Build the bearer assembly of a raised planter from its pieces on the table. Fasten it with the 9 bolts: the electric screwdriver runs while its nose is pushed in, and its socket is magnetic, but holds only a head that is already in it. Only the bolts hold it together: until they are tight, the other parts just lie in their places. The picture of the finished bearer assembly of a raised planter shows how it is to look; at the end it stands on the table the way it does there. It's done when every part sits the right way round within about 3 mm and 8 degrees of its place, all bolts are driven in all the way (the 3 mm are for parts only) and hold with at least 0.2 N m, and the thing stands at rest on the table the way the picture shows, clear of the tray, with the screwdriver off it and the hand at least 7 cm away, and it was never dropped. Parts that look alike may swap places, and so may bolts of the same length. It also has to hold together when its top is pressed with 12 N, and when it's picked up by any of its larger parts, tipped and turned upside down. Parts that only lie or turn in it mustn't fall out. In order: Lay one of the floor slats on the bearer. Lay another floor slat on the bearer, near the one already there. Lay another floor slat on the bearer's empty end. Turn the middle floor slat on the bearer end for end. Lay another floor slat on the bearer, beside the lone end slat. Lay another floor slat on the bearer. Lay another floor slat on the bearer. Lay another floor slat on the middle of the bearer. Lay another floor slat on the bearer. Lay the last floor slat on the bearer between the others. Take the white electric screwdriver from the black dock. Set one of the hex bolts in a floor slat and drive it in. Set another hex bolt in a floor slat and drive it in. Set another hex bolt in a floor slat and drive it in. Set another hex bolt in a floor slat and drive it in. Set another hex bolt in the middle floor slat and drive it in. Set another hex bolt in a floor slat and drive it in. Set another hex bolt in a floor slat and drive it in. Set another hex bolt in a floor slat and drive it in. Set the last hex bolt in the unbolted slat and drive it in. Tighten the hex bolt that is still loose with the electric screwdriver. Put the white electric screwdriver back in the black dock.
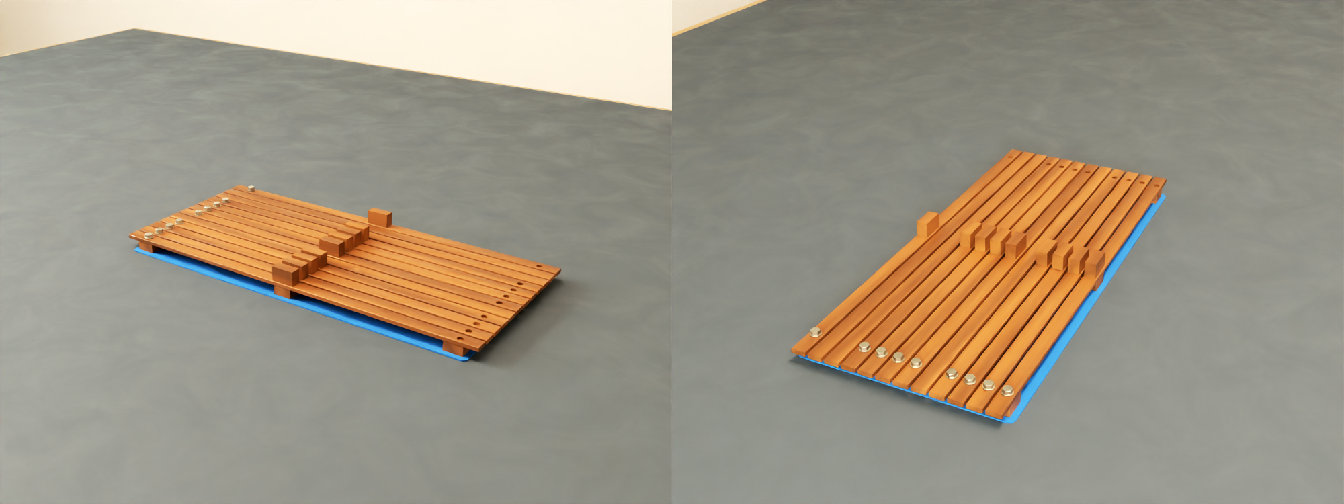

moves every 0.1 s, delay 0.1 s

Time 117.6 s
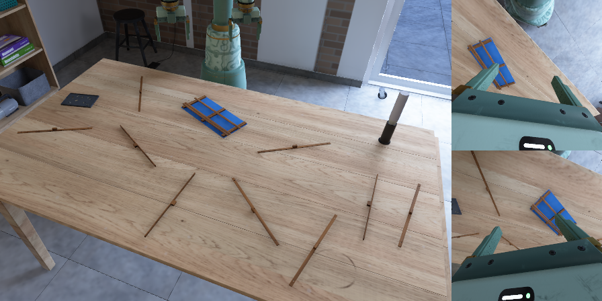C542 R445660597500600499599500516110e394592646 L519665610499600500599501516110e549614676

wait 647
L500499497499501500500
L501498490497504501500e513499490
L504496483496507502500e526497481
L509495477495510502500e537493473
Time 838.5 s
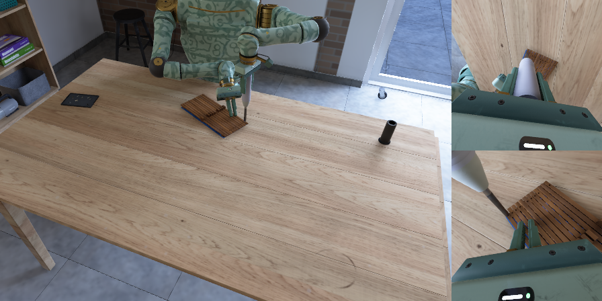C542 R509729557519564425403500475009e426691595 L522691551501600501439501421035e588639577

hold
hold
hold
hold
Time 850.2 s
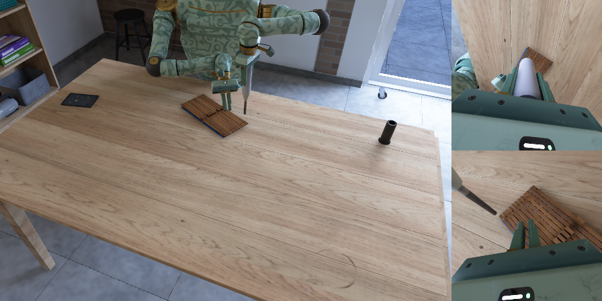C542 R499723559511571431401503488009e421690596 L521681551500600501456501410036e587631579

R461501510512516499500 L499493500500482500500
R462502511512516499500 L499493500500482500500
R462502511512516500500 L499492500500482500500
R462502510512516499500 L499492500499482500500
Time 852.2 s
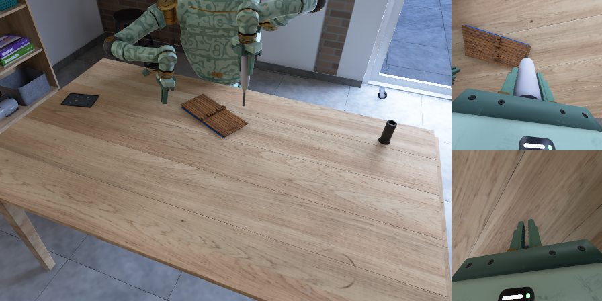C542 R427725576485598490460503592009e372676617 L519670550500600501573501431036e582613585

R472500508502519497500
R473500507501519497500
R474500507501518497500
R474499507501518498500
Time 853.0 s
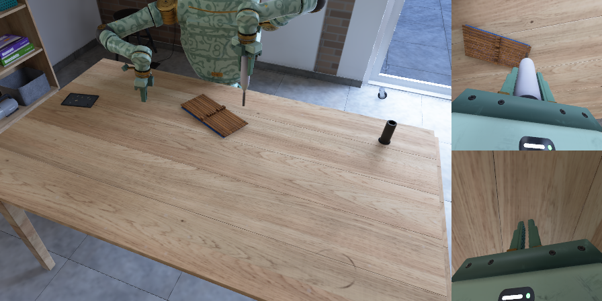C542 R404725581490600500516502599009e360670635 L519670550500600501572501431036e582613585

R475499506499518498500
R475499506499519498500
R476499506499519498500
R476499505500519499500
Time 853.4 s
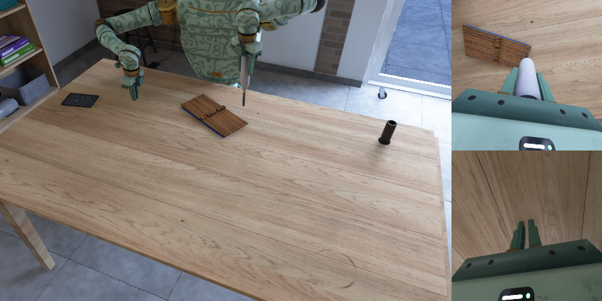C542 R393725583494600501542502591009e357667643 L519670550500600501572501431036e582613585

R476500505500519499500
R476500505499518499500
R476499506499518499500
R476499506499519499500
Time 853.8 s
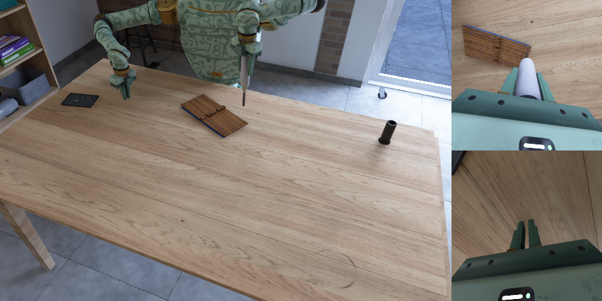C542 R383725585496600502565501576009e355665650 L519670550500600501572501431036e582613585

R477500505499519499500
R477500505500519499500
R476499505500519500500
R476499505499519500500
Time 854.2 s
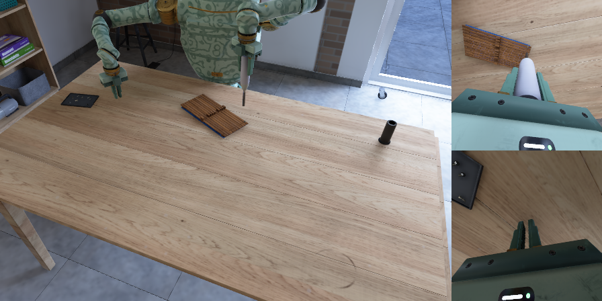C542 R371725587498600502586501551009e354663655 L519670550500600501572501431036e582613585

R477499505499518500500
R477499505499518500500
R477499505499519500500
R477499505500519500500
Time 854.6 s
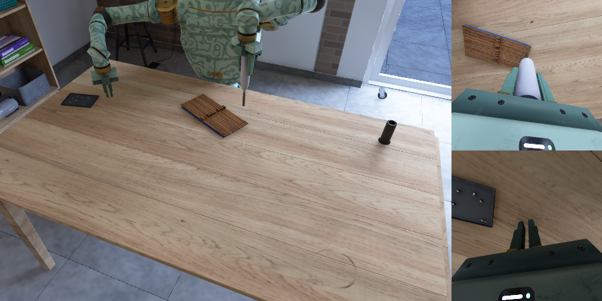C542 R362725589499600501596501529009e353661659 L519670550500600501572501431036e582613585

R478499505500519500500
R478500506499519500500
R478500506499519500500
R478499505499518500500
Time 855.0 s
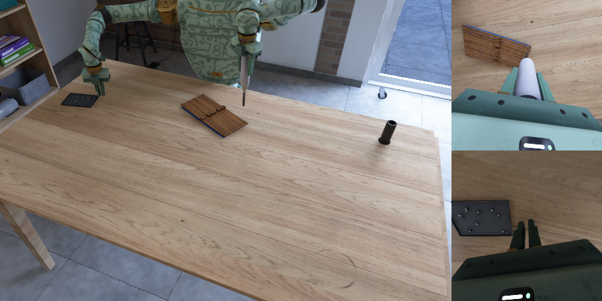C542 R352725591500600501600500497009e353659662 L519670550500600501572501431036e582613585

R478499504500518500500
R477499505500519500500
R477499505500519500500
R478499505500519501500
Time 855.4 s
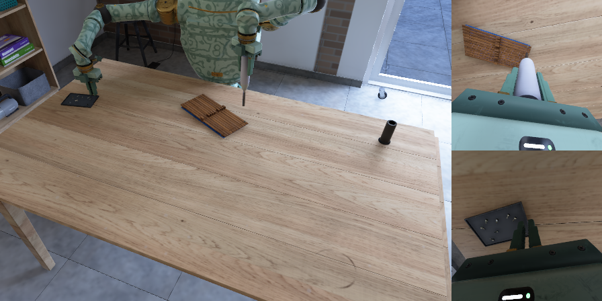C542 R343725592500600501596500473009e353659663 L519670550500600501572501431036e582613585

R478500505500519501500
R478500505499518500500
R478499505499518500500
R478499505500519501500
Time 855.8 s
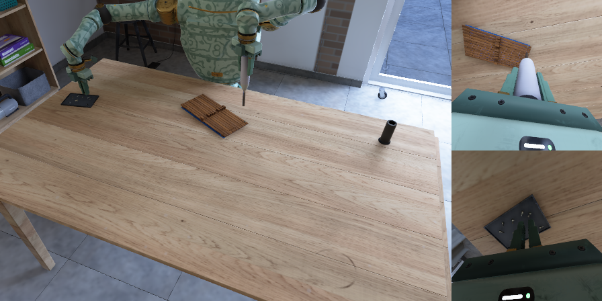C542 R334725594500600500585500447009e353659663 L519670550500600501572501431036e582613585

R479499504500519501500
R483503503500515500500
R489508503500509500500
R495509502500504501500
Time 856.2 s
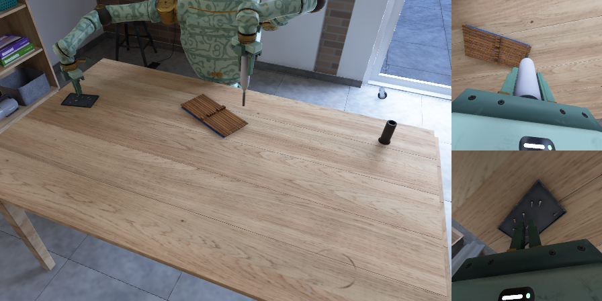C542 R326727596501600501571500430009e353660661 L519670550500600501572501431036e582613585

hold
R500500501
R500499501499500500500
hold
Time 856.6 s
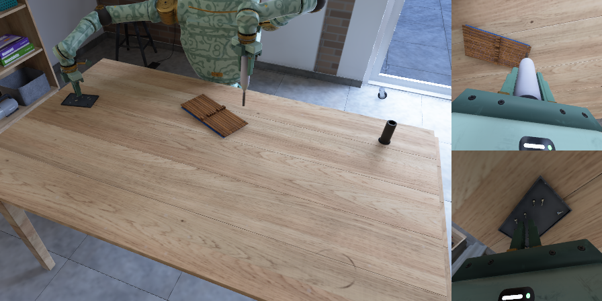C542 R326728596500600500571500429009e353660661 L519670550500600501572501431036e582613585

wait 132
R500501501500501500500
R500503501
R501505501500502500500
R501505501500502500500
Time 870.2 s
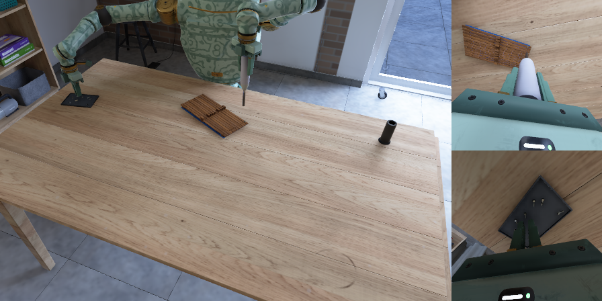C542 R326730596500600500569500428009e353660661 L519670550500600501572501431036e582613585

R500505501500502500500
R500504501500503500500
R500504501500503500500
R500504501500502500500
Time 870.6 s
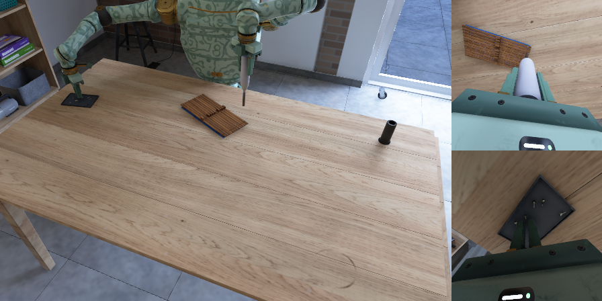C542 R326732596500600500567500426009e353661661 L519670550500600501572501431036e582613585

R500504501500502500500
R501504501500502500500
R501503500
R500502500
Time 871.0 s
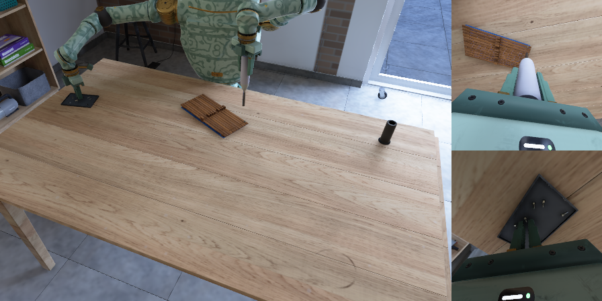C542 R326734596500600500565500424009e353661661 L519670550500600501572501431036e582613585

hold
R500501501
hold
R500501501
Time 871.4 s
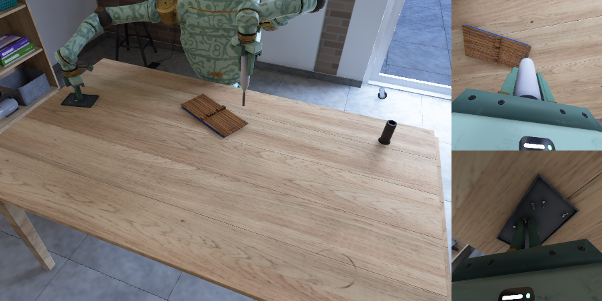C542 R326734596500600500565500424009e353662660 L519670550500600501572501431036e582613585

R500501501
R500499501
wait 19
R500500500500500500491
hold
R500499501
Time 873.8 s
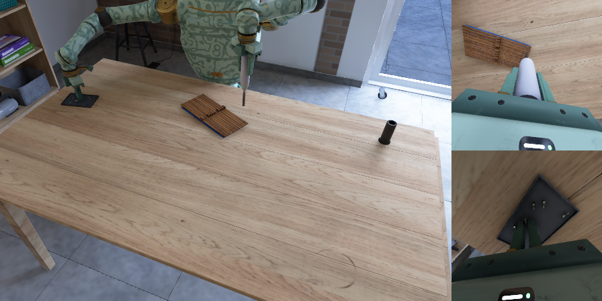C542 R326734596500600500565500424002e353662660 L519670550500600501572501431036e582613585

hold
R500495501
R500488500
R503482499500498500500
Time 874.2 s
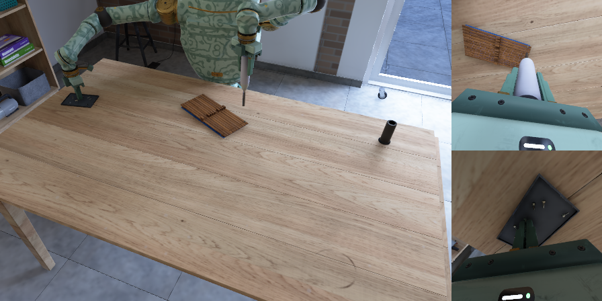C542 R326732596500600500565500424002e353661661 L519670550500600501572501431036e582613585

R510481498500493500500
R516485497500487500500
R520492497500483500500
R522498496500482499500
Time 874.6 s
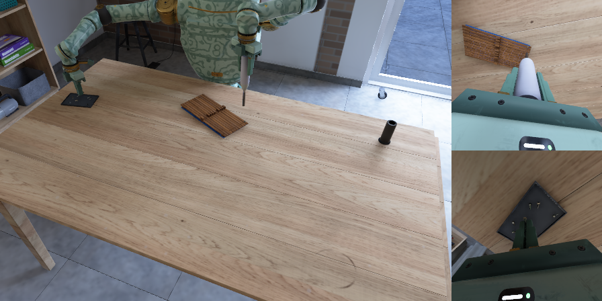C542 R332726595499600500577501436002e353659663 L519670550500600501572501431036e582613585

R524500496501482499500
R524500496501481499500
R523500496500481500500
R523500496500481500500
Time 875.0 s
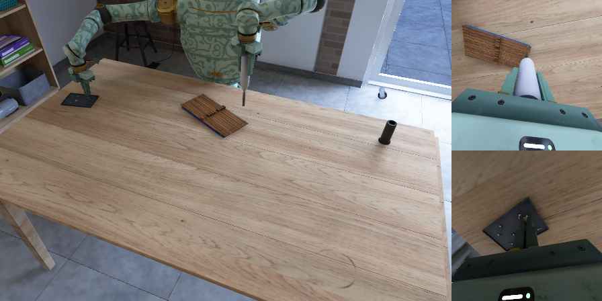C542 R340726593500600501590501456002e353659663 L519670550500600501572501431036e582613585

R523499495500482500500
R523499495500482499500
R523499496500481499500
R523499496501481500500
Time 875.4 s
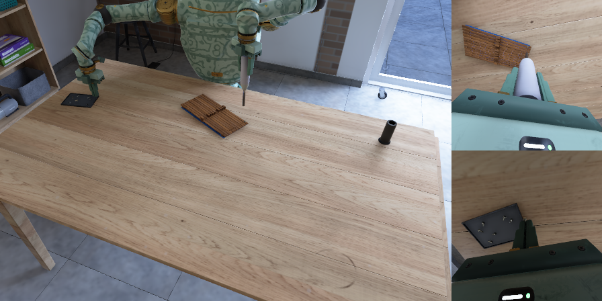C542 R351726591500600501599500486002e353660662 L519670550500600501572501431036e582613585

R523499495501482500500
R524499494500482500500
R523499495500481500500
R523500496501481500500
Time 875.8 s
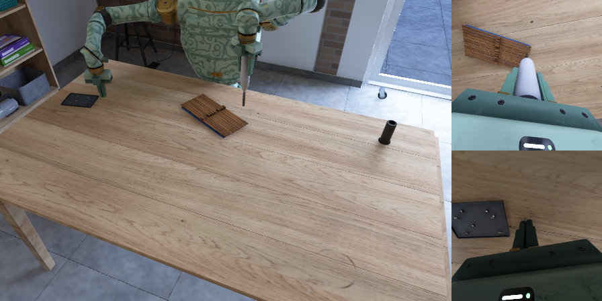C542 R361726588499600501599501514002e353662659 L519670550500600501572501431036e582613585

R523500496501482500500
R523500495501482500500
R523499495501481501500
R524499496500481501500
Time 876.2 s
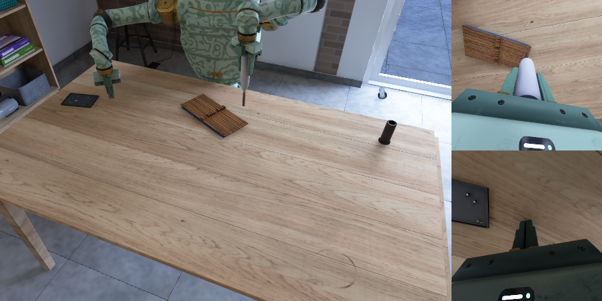C542 R370726587498600503593501537002e354664655 L519670550500600501572501431036e582613585

R524499496500482501500
R524500496501482501500
R525500495502481501500
R525499495501481501500
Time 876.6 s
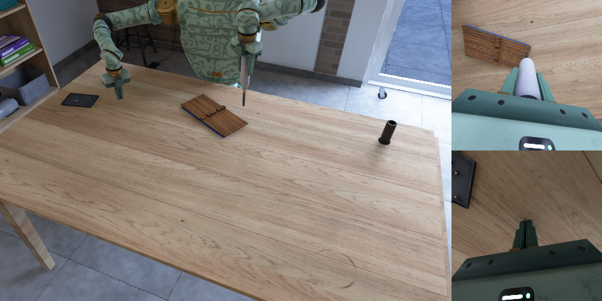C542 R382726584495600503577502564002e355667649 L519670550500600501572501431036e582613585

R524499495501482501500e504503483
R525499495501482501500
R525499494501482502500
R525499495501481502500
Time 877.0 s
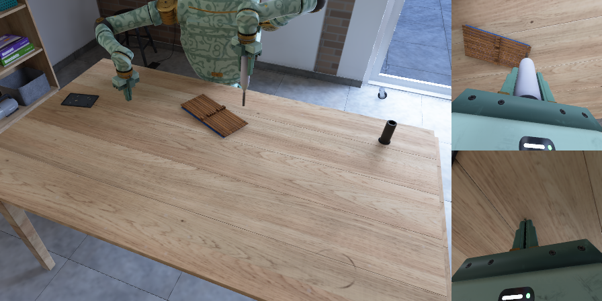C542 R391726582492600503559502581002e358669641 L519670550500600501572501431036e582613585

R524499495501482502500
R524499495501482502500
R525500495501482502500
R525500495501481502500
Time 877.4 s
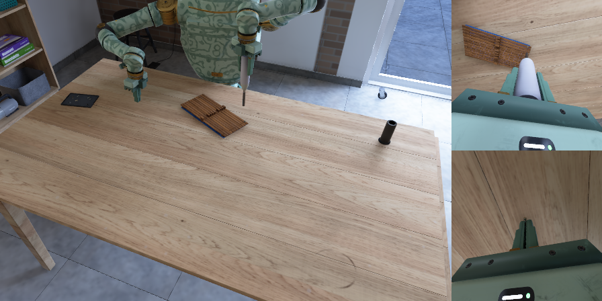C542 R401726580489599502535502594002e361672633 L519670550500600501572501431036e582613585

R525499495500481503500
R525499494499482503500
R526499494499482503500
R526499494499482504500
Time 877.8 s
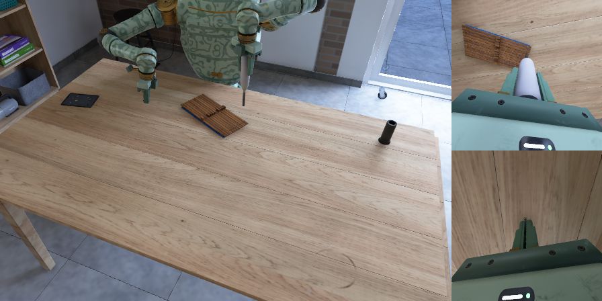C542 R412726577484599498508503600002e367675624 L519670550500600501572501431036e582613585

R526499494499482504500
R526499494499482504500
R527499494499482505500
R527499493498482505500
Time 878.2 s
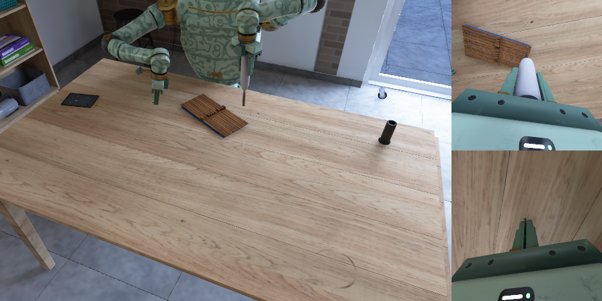C542 R423726574479598492481504598002e374676615 L519670550500600501572501431036e582613585

R527499493497482505500e520508482
R527499493497483505500
R527499493496483505500
R528499492496482505500
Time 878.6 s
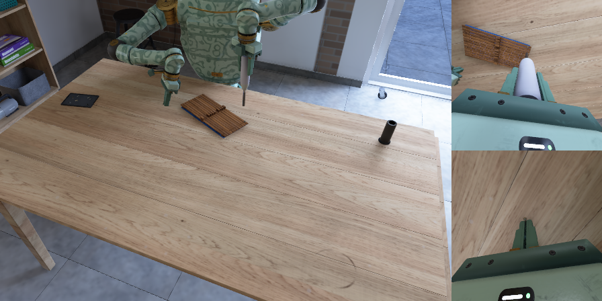C542 R437726571475595481453505588002e383679607 L519670550500600501572501431036e582613585

R528499492496482506500
R528498493496483506500
R528498493495483505500e524509489
R529498492494483505500
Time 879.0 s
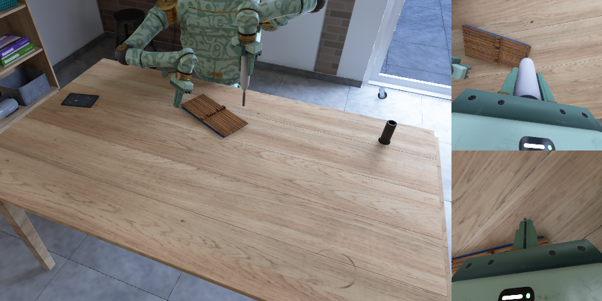C542 R447725568473592470434505575002e393681601 L519670550500600501572501431036e582613585

R530498491493483505500e523505489
R531498490492484505500e523500488
R531498490492484505500
R532498491491484505500
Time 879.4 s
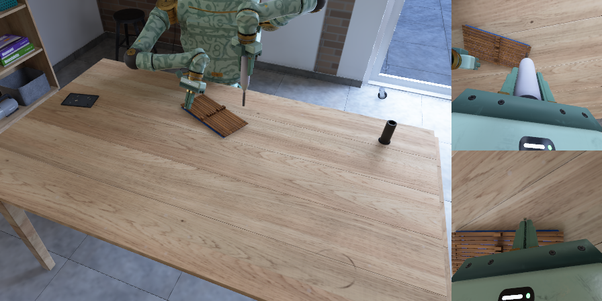C542 R460725563475586455417505556002e403683596 L519670550500600501572501431036e582613585

R532498492490484504500
R533497492489485504500
R533497491488486504500
R533497491488486503500
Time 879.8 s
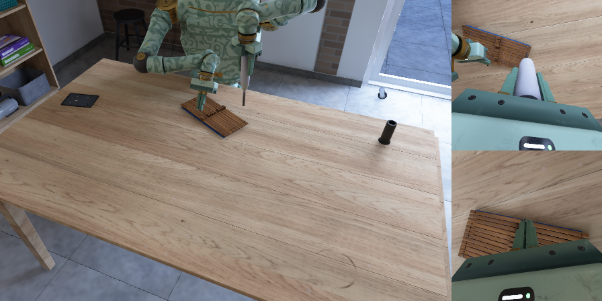C542 R474724559482576438406506535002e413687595 L519670550500600501572501431036e582613585

R532497491487486502500
R532497491486487502500e517506499
R532496491485487502500
R532496492485488501500
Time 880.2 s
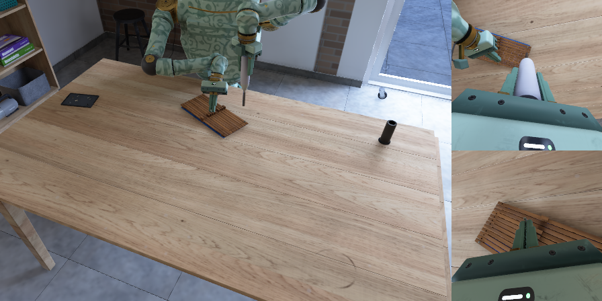C542 R488723555492562422401506515002e421688594 L519670550500600501572501431036e582613585

R533496492485488501500
R533496492486488501500
R533496492486488501500
R533496493485488501500
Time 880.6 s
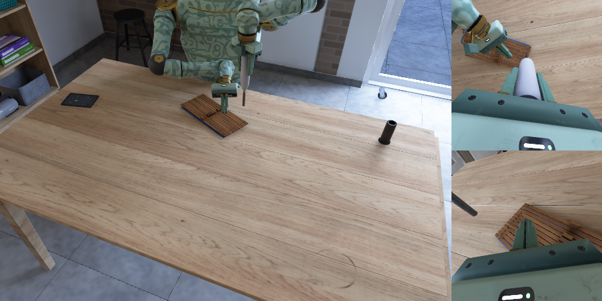C542 R503721552505544410400505496002e430685592 L519670550500600501572501431036e582613585

R533496494485487501500
R530496495487488501500
R524496495489491501500e517489497
R516498497493494500500
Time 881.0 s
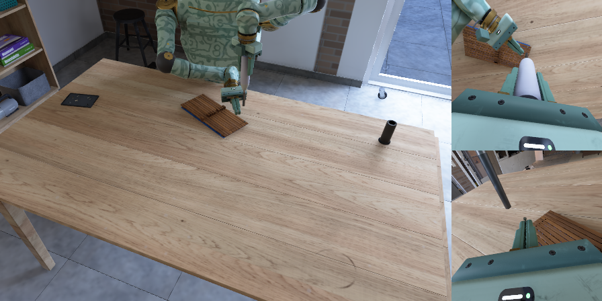C542 R517720549522523405402500478002e438681591 L519670550500600501572501431036e582613585

R507499499497497500500
hold
hold
hold
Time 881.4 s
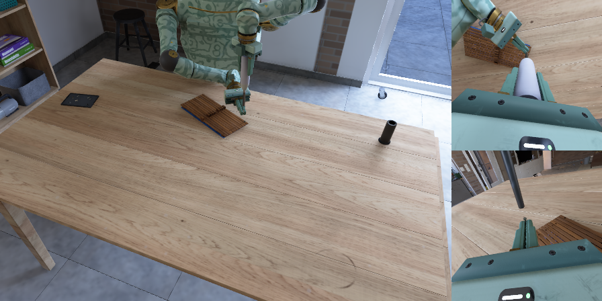C542 R519719549524521405403500475002e439680590 L519670550500600501572501431036e582613585

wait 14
L500499501
L500503501
L501507500
L501508500
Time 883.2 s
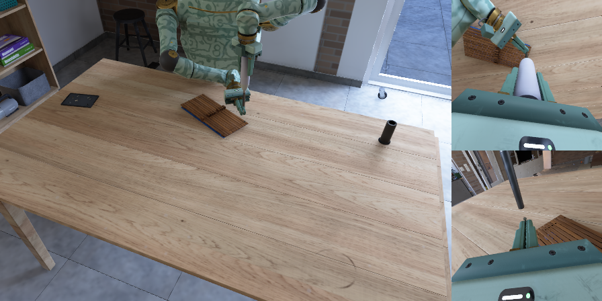C542 R519720549524521405403500475002e439680590 L519672549500600501572501431036e582614585

L500507501
L500506501
R500498501 L500505501
L500503501
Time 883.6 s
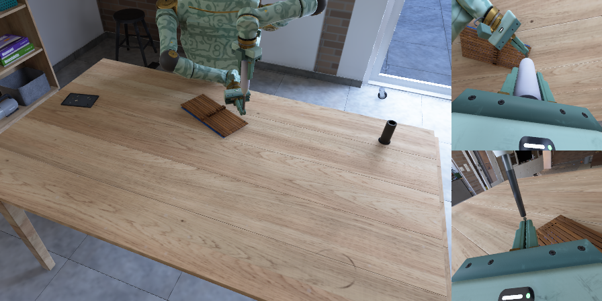C542 R519719549524521405403500475002e439680590 L519675549500600501572501431036e582616584

L500501501500502500500
L500500500500509500500
L500500500500516500500
L500500500500519500500
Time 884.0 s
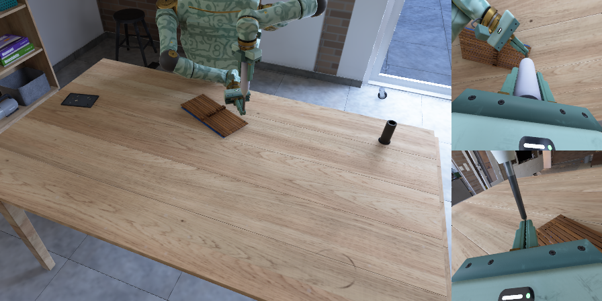C542 R519720549524521405403500475002e439680590 L519676549500600501566501425036e583617583

L501500501500520500500
L501499502500519500500
L500500503499519499500
L498500503500520499500
